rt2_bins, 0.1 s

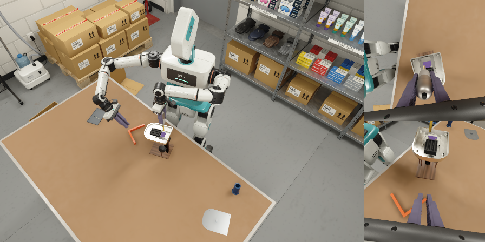R 463 -260 194, -7 57 -82, 99 11 0, 12. L 422 -7 339, 0 0 -100, 100 1 0, 33. Base. Camera 1301 498 1615, -56 -24 -79, -39 92 0

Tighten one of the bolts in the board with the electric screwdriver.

0 128 128 128 128 128 128 232 128 128 128 128 128 128 255 128 128 128
